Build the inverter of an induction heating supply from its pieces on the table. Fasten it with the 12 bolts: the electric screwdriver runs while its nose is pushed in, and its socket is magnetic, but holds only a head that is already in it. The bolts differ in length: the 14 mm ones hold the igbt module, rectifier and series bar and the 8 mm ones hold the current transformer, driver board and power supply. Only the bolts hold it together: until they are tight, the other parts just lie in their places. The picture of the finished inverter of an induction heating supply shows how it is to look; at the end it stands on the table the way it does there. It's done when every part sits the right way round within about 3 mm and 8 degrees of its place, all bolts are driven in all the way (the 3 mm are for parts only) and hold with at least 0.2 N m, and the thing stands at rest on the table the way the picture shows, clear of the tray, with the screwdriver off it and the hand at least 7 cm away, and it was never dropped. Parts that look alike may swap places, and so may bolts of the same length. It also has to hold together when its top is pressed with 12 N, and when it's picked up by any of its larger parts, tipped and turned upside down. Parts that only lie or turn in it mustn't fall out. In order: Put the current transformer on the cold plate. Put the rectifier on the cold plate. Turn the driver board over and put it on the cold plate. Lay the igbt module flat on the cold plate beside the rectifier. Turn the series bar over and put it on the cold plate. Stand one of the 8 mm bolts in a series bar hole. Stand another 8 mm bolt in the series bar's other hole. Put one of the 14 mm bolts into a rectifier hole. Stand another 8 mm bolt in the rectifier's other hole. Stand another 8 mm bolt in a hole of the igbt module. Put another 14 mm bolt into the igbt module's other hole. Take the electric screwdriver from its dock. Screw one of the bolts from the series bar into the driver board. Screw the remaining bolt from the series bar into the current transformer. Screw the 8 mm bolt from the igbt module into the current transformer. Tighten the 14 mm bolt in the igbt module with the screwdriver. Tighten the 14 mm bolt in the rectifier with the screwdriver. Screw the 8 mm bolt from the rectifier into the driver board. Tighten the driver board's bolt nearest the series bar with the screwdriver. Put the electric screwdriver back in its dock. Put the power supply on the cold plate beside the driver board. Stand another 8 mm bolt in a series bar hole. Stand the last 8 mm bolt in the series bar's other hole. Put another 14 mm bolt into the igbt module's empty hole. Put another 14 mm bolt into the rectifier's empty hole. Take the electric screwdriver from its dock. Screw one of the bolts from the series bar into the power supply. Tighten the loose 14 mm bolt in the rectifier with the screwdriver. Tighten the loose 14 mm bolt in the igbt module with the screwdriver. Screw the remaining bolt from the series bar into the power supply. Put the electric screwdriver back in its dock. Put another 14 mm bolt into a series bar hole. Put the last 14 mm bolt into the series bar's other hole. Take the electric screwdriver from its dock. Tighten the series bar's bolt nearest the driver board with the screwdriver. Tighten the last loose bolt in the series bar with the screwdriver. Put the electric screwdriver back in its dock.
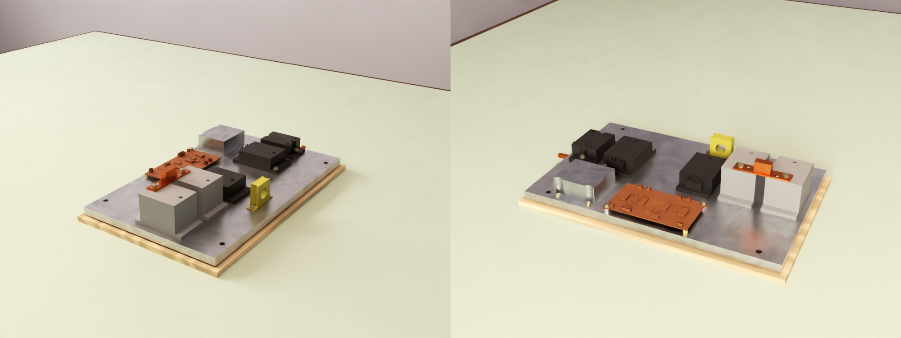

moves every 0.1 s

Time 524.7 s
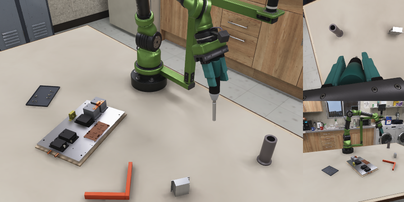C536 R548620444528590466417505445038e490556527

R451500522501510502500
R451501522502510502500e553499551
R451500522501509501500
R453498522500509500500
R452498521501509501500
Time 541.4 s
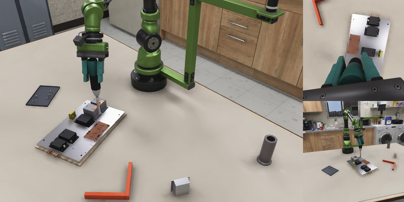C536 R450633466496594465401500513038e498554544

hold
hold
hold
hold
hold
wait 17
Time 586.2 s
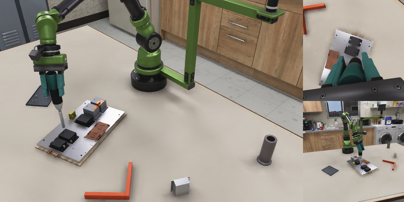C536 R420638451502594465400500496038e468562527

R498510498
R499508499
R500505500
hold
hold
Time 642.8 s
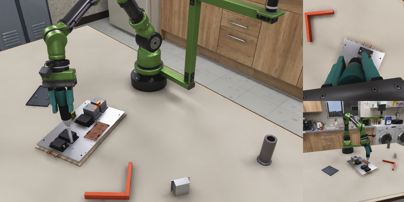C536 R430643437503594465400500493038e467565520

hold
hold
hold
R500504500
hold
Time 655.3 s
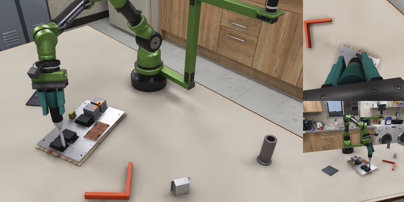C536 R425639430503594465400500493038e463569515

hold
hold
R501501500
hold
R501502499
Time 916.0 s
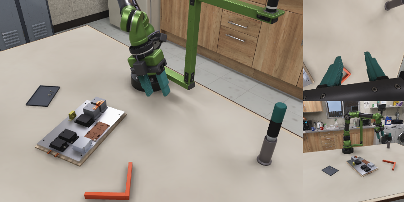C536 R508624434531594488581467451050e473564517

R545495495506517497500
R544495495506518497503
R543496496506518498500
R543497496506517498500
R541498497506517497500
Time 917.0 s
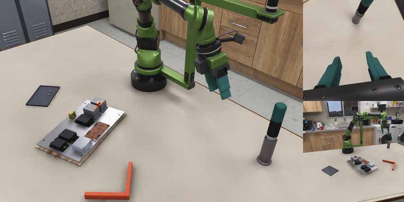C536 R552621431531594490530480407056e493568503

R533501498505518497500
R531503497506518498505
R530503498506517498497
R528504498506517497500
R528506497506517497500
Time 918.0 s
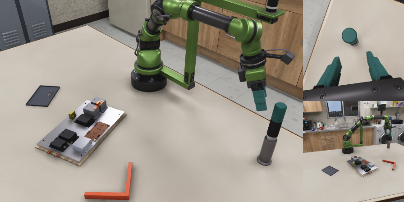C536 R582629428533594490471500404058e511579491

R507509498
R502503499
hold
hold
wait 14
R505506498
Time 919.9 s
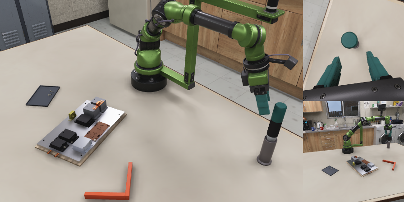C536 R584631427533594490469500405058e512581490

R513514496e507514490
R520520494e510522486
R523522493e514526485
R521522493
R517519494e513522491
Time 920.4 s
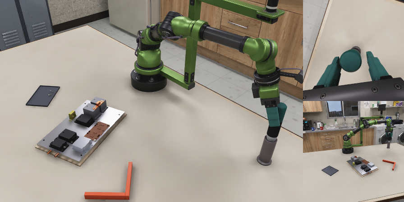C536 R594641424533594490469500405058e519592484

R514514495e509520491
R511510496e505519492
R506506498
R502503499
hold
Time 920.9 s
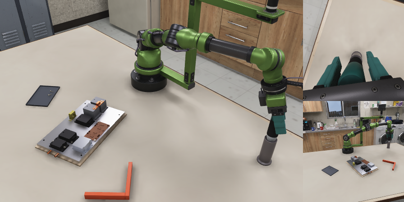C536 R598646423533594490469500405058e522600481

R500500500500500499460
R500500500500500499460
R500499499500500500460
hold
R500500500500500500460
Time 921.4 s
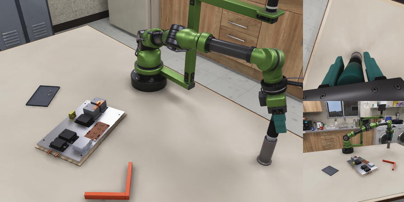C536 R599646423533594490469500405039e522600481

R500501500500500500461
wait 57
R500500501
R499494501500500499500
R497486502500500498500
R495475502499500497500
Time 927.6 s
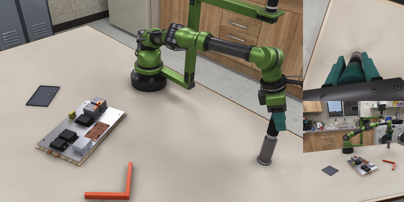C536 R598644423535593490469501405038e520598481

R493468502498500495500
R492463502498500494500e482485503
R492461503499500494500
R492463503499500494500
R492467502498500495500
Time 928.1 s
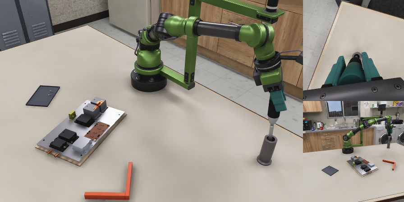C536 R594626424544589487469501405038e512590483

R492478502499503497500
R491489504500506499500
R485496506501510501500
R477498510502514502500
R472498512502517502500e472480514
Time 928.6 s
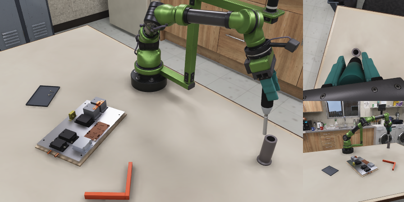C536 R587620427543588481456502410038e503582487

R468499513502517503500
R463500515503517503500
R457499518503518502500
R453499520502516502500
R451500521502514503500e479472544
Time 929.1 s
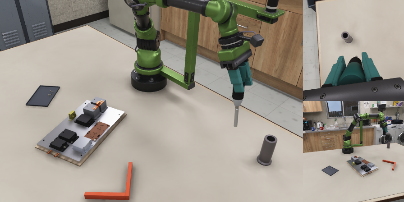C536 R566620436532590472430502429038e487569501

R451501522502513502500e490470553
R451500521502512502500e501471560
R451500521502510502500e514475562
R452500520502509502500e532479564
R455501519502508502500
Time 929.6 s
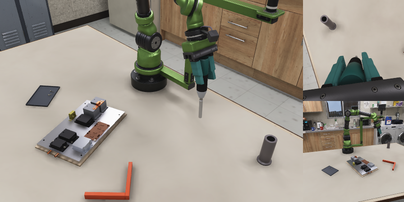C536 R540621447523592469416502445038e491555533

R458500518501506501500e560496550
R459499518500505501500
R457496521500505501500
R453498522501505501500
R452499522501505501500
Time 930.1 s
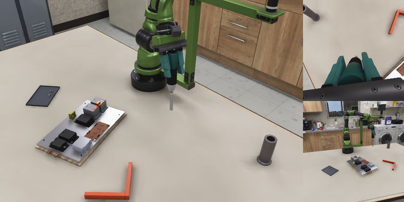C536 R516621458517593468410501456038e514556553

R451499523500505501500
R450500523500504501500
R451500522501503501500
R452500522501503501500
R452501522501503501500
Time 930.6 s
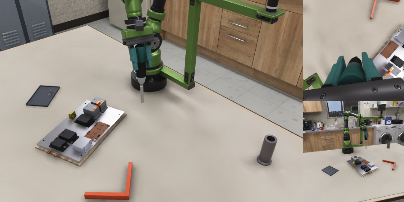C536 R490622470514594467407501463038e517557557

R451501521501503500500
R451501521501502500500
R451502521500501501500
R453502521500501501500
R457502520
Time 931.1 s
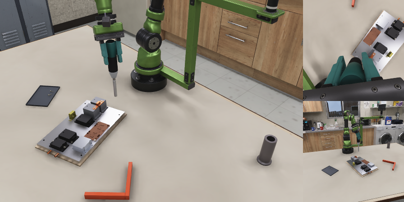C536 R464623481512594467406501467038e512555554

R463503518
R473503513
R484503508
R493501503
R498500501500501500500
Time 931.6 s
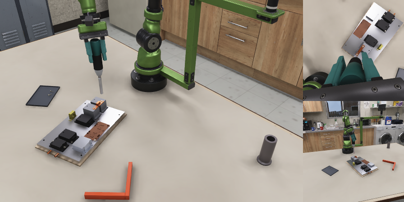C536 R452625487512594467406501467038e506554551

R499499500
hold
hold
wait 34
R500500499
R501505496
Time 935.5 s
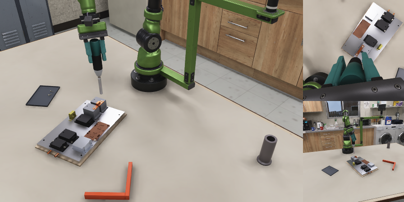C536 R452626487512594467405501468038e506554551

R501509494
R500511495500500501500
R500511498
R500509499
R500506500
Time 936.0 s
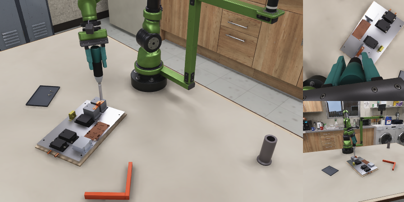C536 R452631485511594467405500468038e504554550

R500503500
hold
hold
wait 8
R500500501
hold
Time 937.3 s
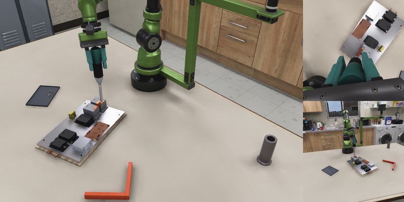C536 R452632485511594467405500468038e504554549

R500500500
R500501500
R500502500
R500502500
R500504500
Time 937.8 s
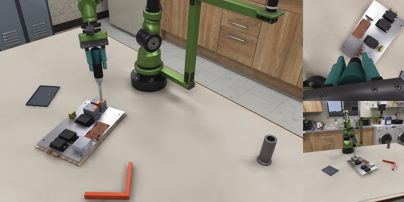C536 R452633485511594467405500468038e504554549

hold
R500504500
hold
R501503500
hold
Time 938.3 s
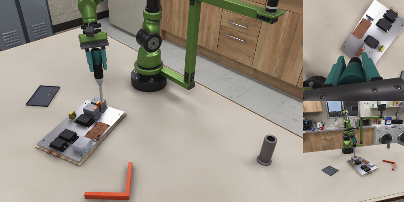C536 R452633485511594467405500468038e503554549

hold
R501502501
R501501499
R500501500
R500499500
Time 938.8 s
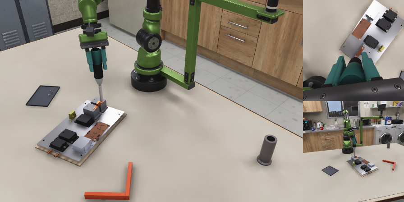C536 R452633485511594467405500468038e504554549

hold
hold
hold
hold
hold
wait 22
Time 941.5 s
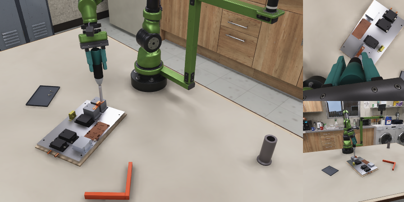C536 R452633485511594467405500468038e503554549

hold
hold
hold
hold
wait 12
R500497500
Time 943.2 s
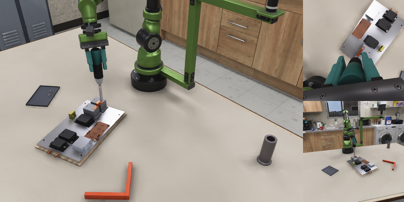C536 R452633485511594467405500468038e503554549

R500493500
R500489500
R500488500
R500488495
R499487488500499500500
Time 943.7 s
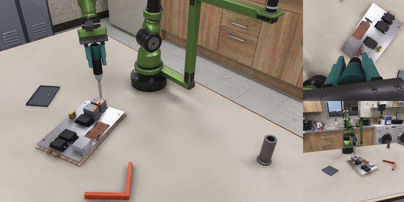C536 R452628484511594467405500468038e504554550

R498489476501498500500
R495492463500497500500
R494496454500497500500
R494499449500498500500
R494501448499498500500
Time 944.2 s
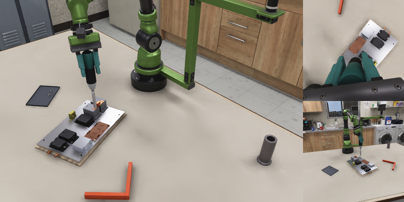C536 R449625462513594469407501463038e491554541

R494502449499497500500
R493503449
R493504449499498500500
R494507452499497500500
R495511457499497501500
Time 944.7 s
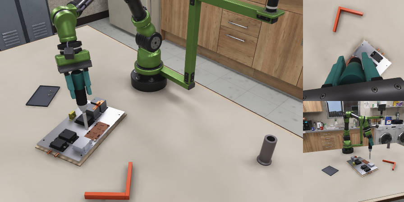C536 R446629435515594469409501458038e474561523

R496513468500498501500
R497514481
R498510491
hold
hold
hold
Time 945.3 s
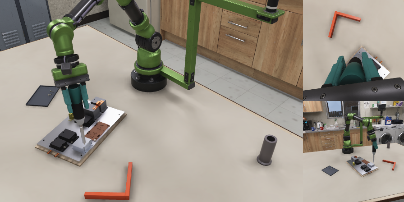C536 R445634428515594469410500457038e469566515

R499499501500499500500
hold
hold
hold
hold
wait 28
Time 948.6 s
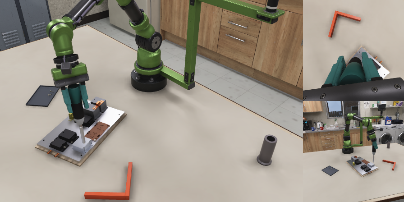C536 R445634428515594469410500457038e469566515

hold
hold
hold
hold
hold
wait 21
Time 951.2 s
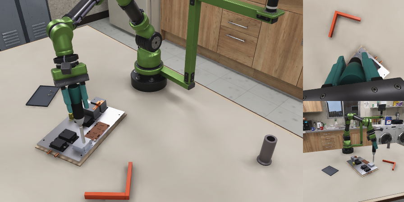C536 R445634428515594469410500457038e469566515

hold
hold
hold
hold
hold
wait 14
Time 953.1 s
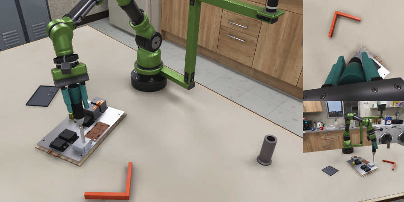C536 R445634428515594469410500457038e469566515

R501502497
R502506492
R502510492
R501511496
R501510499
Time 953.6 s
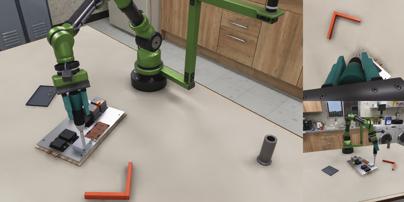C536 R445638425515594469410500457038e468568512

R501508500
R500505501
hold
hold
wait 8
R499500500
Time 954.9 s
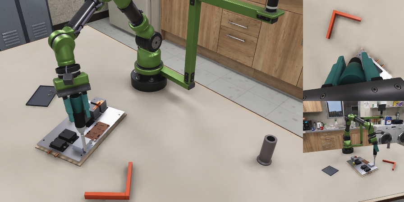C536 R445640425515594469410500457038e468568512

hold
R499500500
R499500500
R499501500
R500501500
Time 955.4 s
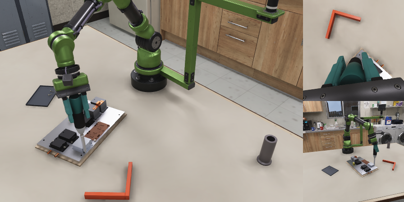C536 R445641425515594469410500457038e467569512

R500502501
R500502501
R500502500
R500502500500500500500
hold
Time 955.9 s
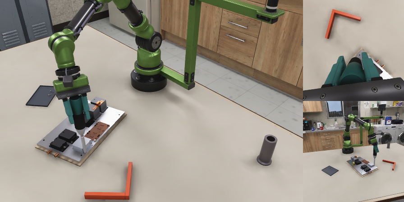C536 R445642425515594469410500457038e467569512

R500503501
R500504500
R500504500
hold
hold
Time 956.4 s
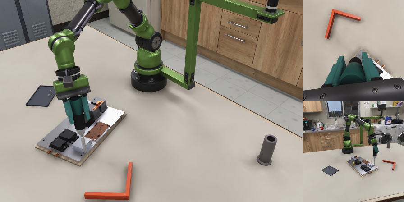C536 R445643425515594469410500457038e467569512

hold
hold
R500504500
hold
hold
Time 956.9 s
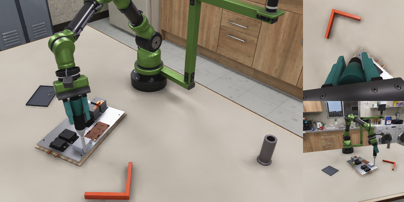C536 R445643425515594469410500457038e467569512

hold
hold
hold
R500504500
hold
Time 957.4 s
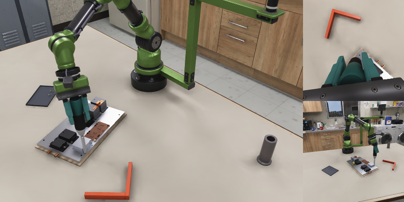C536 R445643425515594469410500456038e467569512

hold
hold
hold
hold
hold
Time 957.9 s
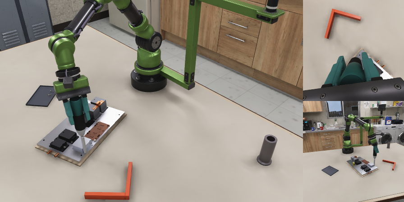C536 R445643425515594469410500457038e467569512

R500504501
hold
hold
hold
hold
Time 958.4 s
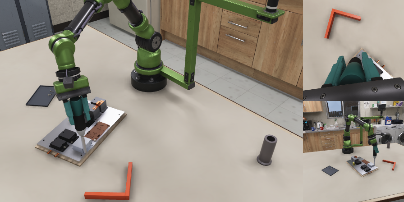C536 R445643425515594469410500456038e467569512

R500504500
hold
hold
hold
hold
